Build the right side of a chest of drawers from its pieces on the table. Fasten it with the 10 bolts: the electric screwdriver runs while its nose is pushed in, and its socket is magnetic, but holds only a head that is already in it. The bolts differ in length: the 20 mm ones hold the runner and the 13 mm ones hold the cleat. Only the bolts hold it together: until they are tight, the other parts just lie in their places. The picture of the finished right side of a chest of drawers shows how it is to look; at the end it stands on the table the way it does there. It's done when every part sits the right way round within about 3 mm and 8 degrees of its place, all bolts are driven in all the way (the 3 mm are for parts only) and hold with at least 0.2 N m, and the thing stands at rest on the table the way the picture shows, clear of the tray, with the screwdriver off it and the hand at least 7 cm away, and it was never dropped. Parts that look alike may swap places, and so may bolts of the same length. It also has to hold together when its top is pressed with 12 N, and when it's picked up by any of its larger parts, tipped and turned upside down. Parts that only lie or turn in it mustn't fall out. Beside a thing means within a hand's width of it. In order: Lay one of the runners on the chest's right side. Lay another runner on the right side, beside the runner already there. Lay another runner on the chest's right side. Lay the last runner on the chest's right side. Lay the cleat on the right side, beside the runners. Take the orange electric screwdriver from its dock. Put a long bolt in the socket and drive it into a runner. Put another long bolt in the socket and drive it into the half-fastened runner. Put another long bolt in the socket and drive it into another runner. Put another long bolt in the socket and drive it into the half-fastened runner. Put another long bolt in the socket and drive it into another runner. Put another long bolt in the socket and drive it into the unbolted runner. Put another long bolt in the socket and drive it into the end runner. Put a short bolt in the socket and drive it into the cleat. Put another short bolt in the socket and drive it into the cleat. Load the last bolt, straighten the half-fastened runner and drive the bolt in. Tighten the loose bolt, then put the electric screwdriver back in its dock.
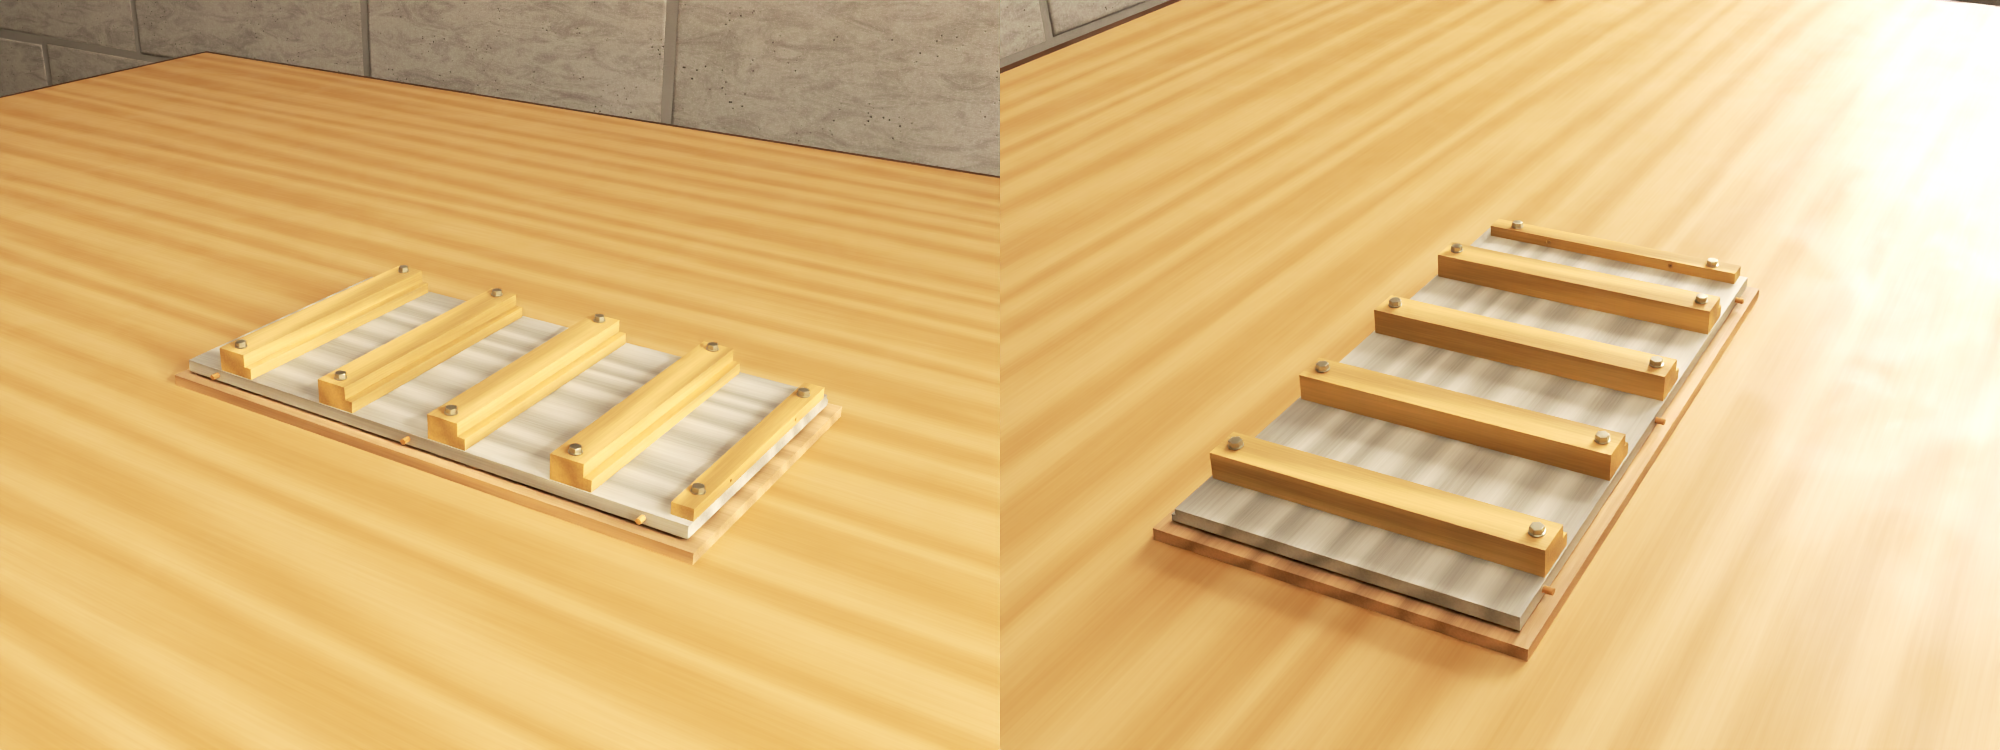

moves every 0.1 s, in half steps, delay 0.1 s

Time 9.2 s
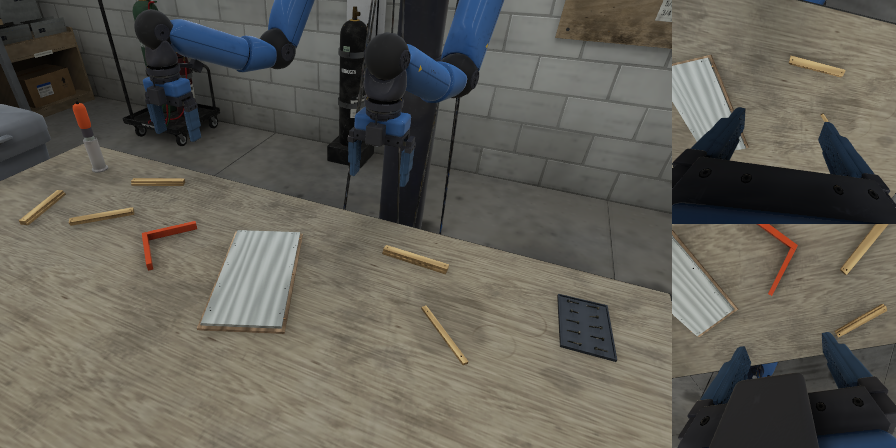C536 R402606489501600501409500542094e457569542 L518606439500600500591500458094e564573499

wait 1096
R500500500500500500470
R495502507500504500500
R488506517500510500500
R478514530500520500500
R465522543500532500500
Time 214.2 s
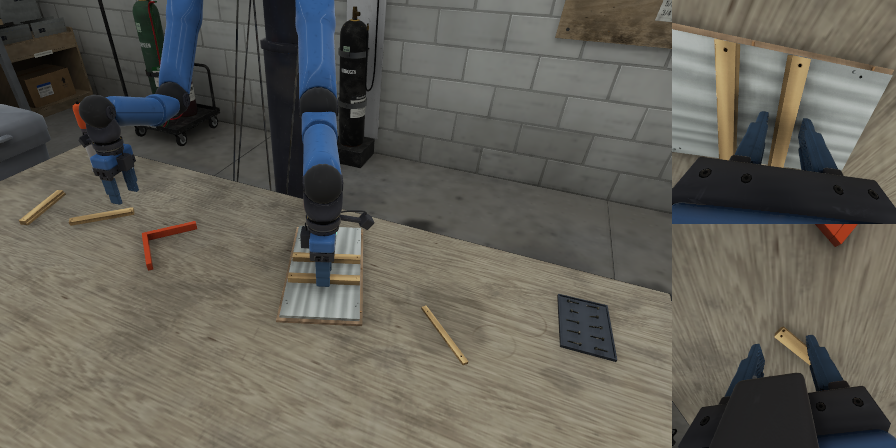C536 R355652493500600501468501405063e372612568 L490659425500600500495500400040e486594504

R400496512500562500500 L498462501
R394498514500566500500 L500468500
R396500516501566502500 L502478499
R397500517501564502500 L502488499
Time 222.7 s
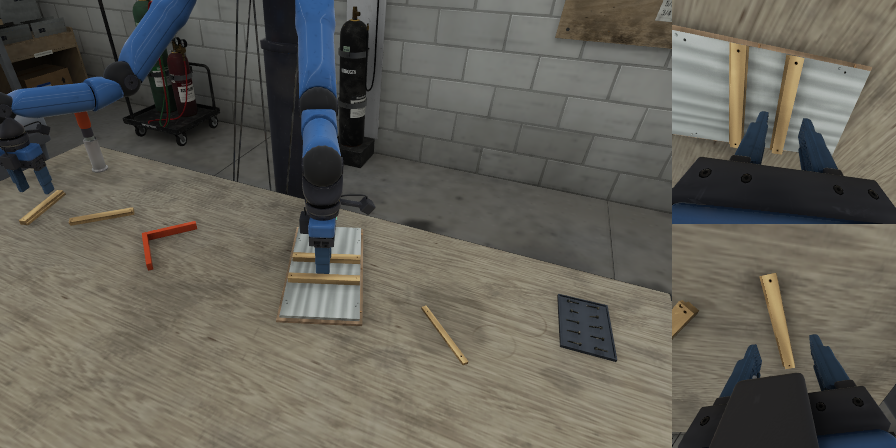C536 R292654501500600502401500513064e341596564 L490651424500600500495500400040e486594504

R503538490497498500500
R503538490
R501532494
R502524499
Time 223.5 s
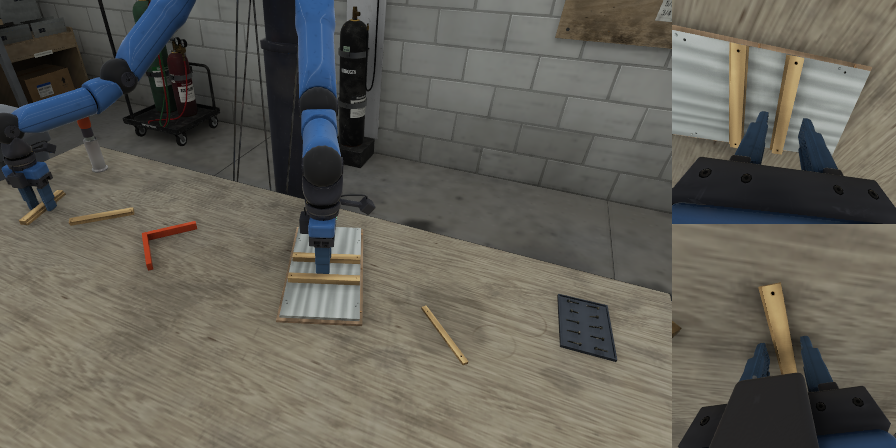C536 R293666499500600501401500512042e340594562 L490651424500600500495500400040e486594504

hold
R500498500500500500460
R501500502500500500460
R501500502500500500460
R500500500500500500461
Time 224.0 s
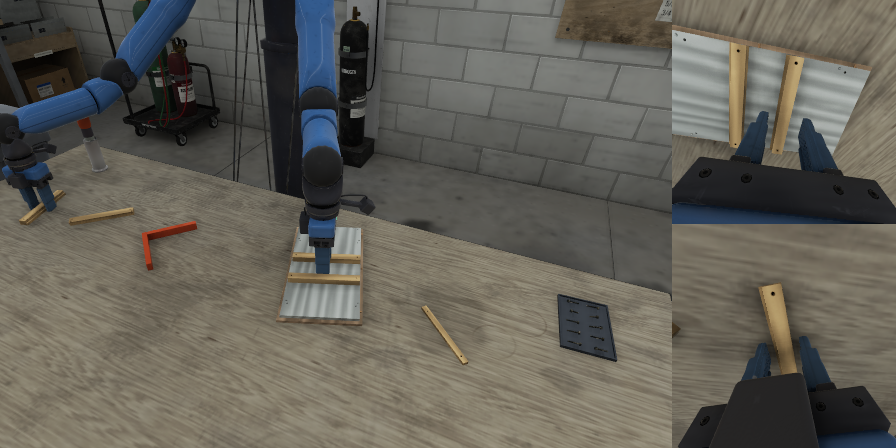C536 R293666499500600501401500512032e340594562 L490651424500600500495500400040e486594504

R500498500
hold
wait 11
R500498500
R500494500
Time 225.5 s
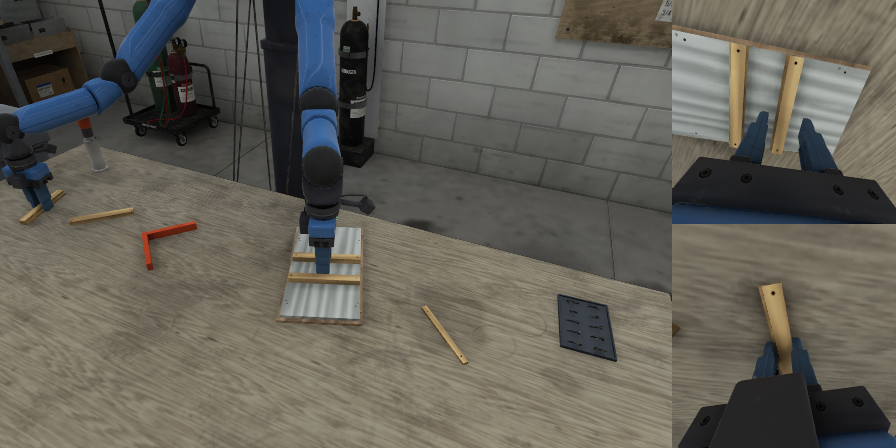C536 R293666499500600501401500512021e340594562 L490651424500600500495500400040e486594504

R500486500
R503470500
R510454500500498500500
R524450499502492499500
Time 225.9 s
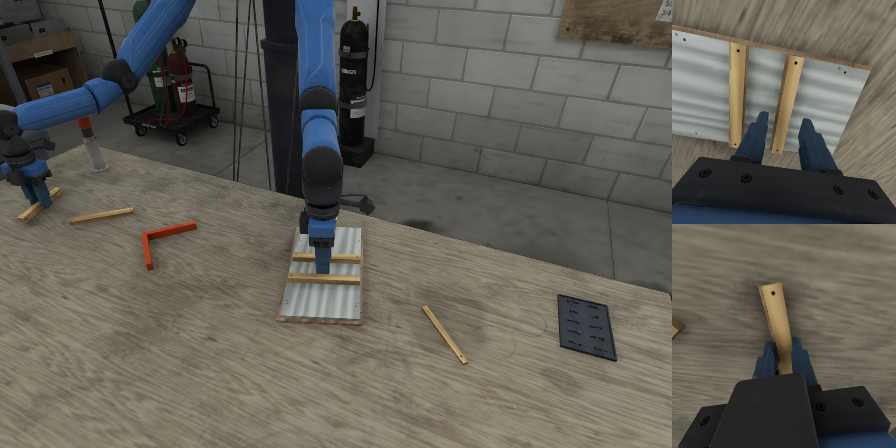C536 R293662499500600500401500512021e341595563 L490651424500600500495500400040e486594504

R542454498502484499500
R564468498500476500500
R584484497500470500500
R596494496502466499500
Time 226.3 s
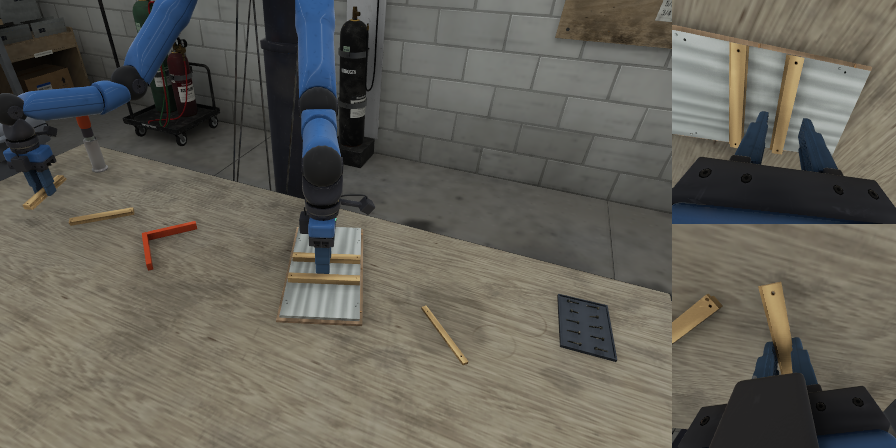C536 R302653498500600500400500500021e347600565 L490651424500600500495500400040e486594504

R599500496502462499500
R602502497500462500500
R602502497500464500500
R597502498502464499500
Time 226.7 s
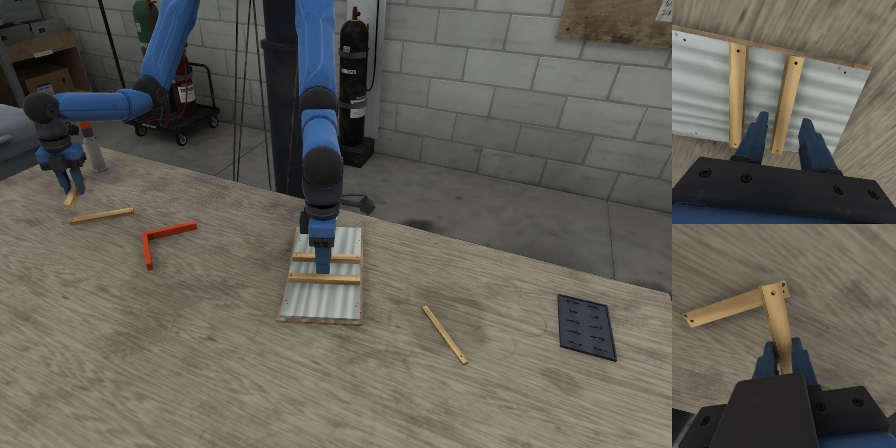C536 R324652497500600501404500473021e358608568 L490651424500600500495500400040e486594504

R596502496502462499500
R595504494500462500500
R596506493499464498500
R596504493500464497500
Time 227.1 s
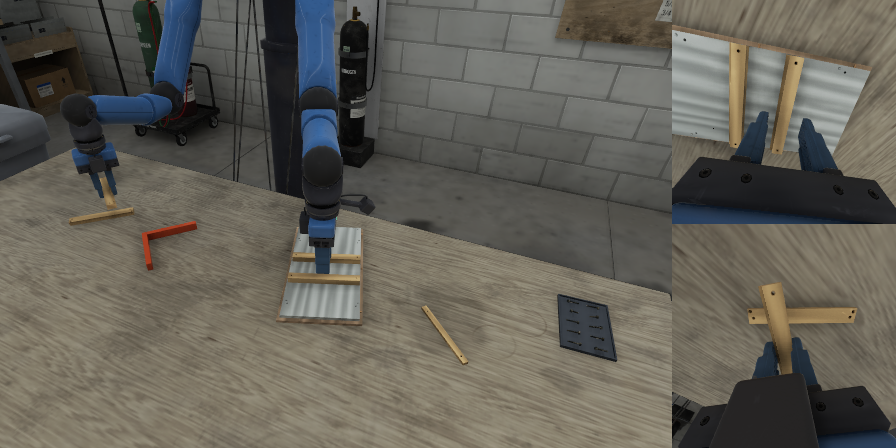C536 R346652496499600501416500446021e368613571 L490651424500600500495500400040e486594504

R595498494500462500500
R596500496500462500500
R599502496500464500500
R600500495500464500500
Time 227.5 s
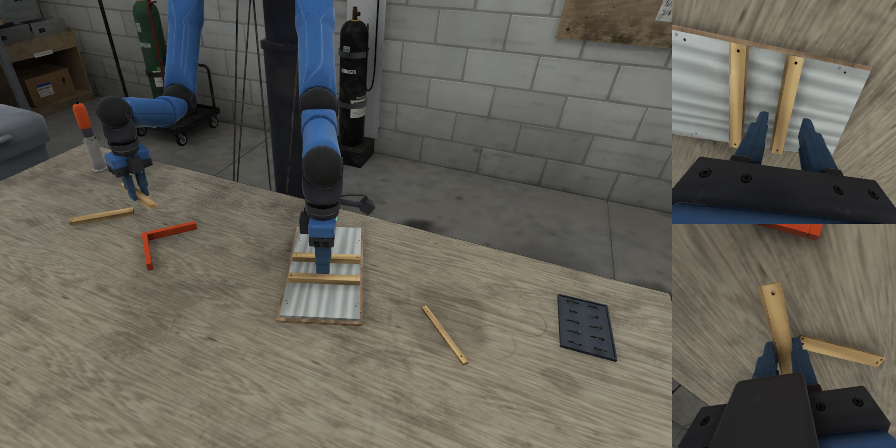C536 R367653495499600501435500424021e377615572 L490651424500600500495500400040e486594504

R602498494500464497500
R602498494500464497500
R600500495500462500500
R600500495500462500500
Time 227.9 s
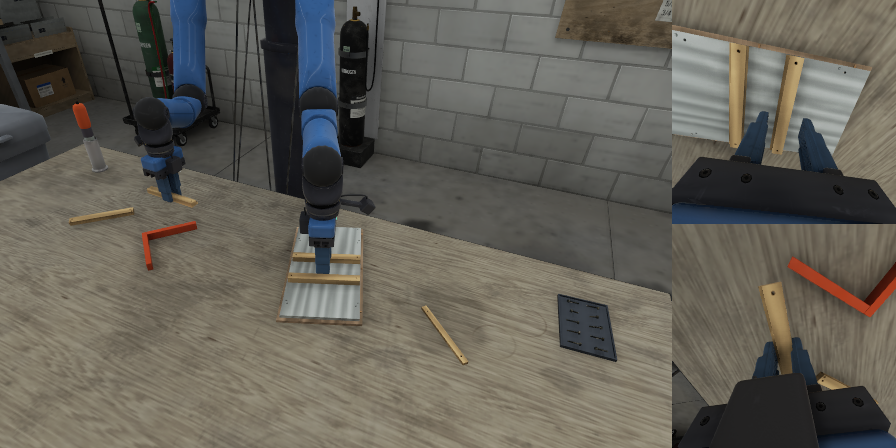C536 R390653493500600501458501409021e386614571 L490651424500600500495500400040e486594504

R596496493499464498500
R588496495499468498500
R573498499500474500500
R550500499500480500500
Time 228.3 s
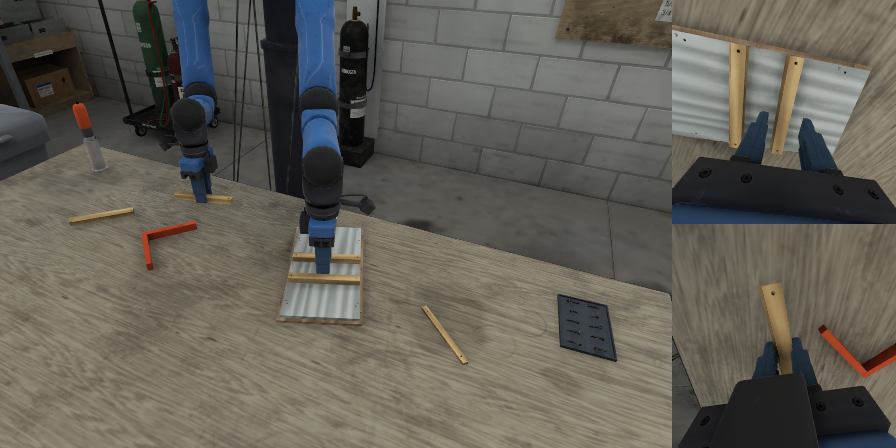C536 R411653492499600501485501401021e395612568 L490651424500600500495500400040e486594504

R530498499499488498500
R514500502
R503500500500498500500
hold
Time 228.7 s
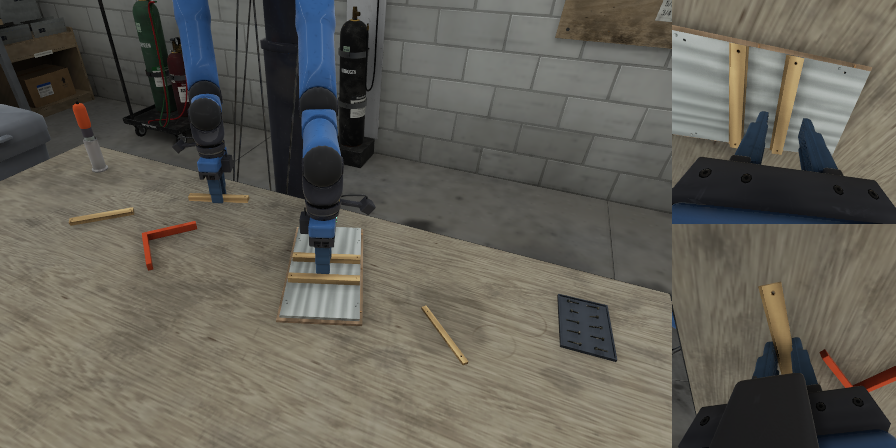C536 R419653492499600500495500400021e398611568 L490651424500600500495500400040e486594504

hold
hold
B500501500
B500507500
B500515500
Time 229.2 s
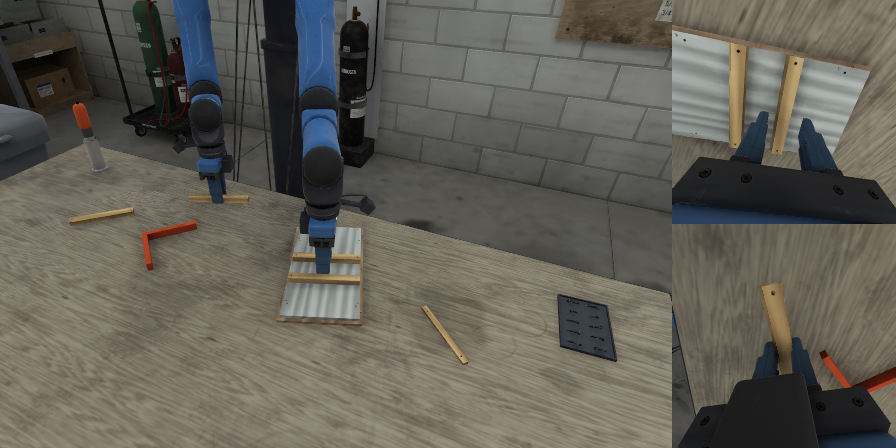C536 R419653492499600501496501400021e398610567 L490651424500600500495500400040e486594504

L503502500500500500500 B500524500
L506504498 B500531500
B500538499
B500543499
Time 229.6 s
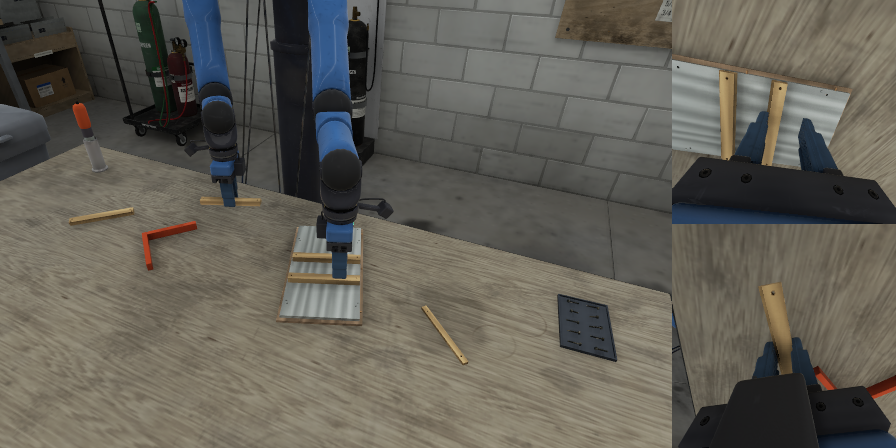C536 R430653487499600501496501400021e407611563 L501651419500600500495500400040e494595500

B500548500
B500551500
B500554499
B500555499
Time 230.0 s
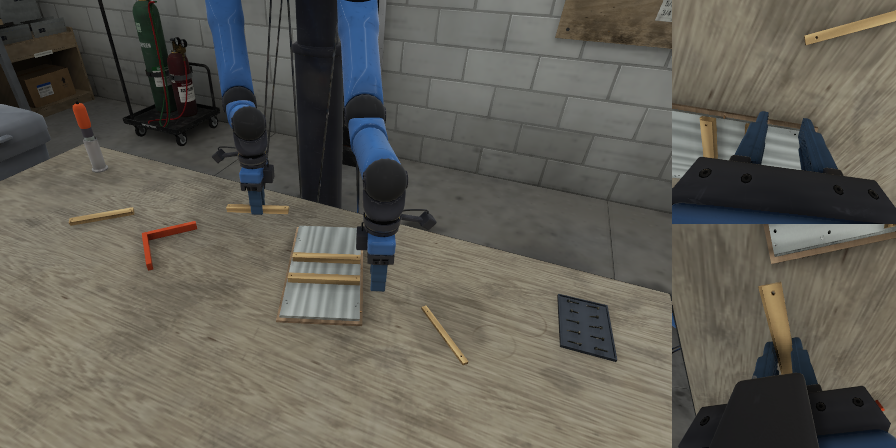C536 R449653478499600501495501400021e426611555 L520651410500600500494500400040e513594491

B500554500
B500552500
B500550499
B500546499
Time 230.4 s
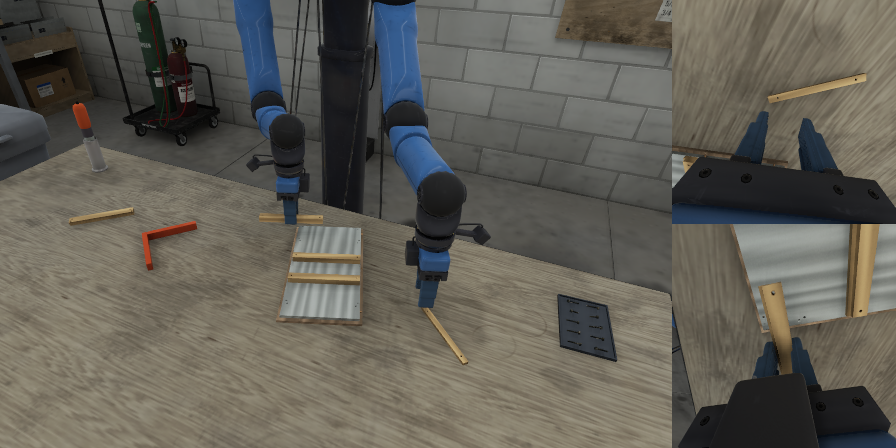C536 R471653468499600501495501400021e448610545 L542651400500600500494500400040e535594481

B500540500
B500534500
B500527500
R497498502 B500519500
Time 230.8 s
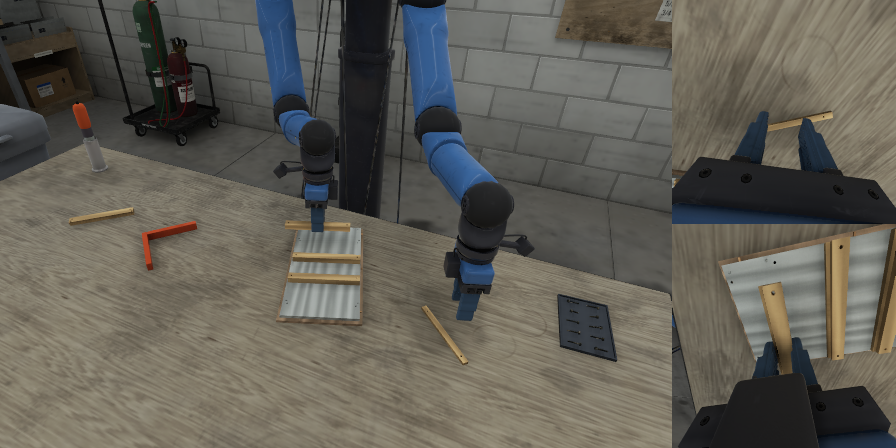C536 R487653460499600501495501400021e465610537 L558651393500600500494500400040e552594473

B500510500
hold
hold
hold
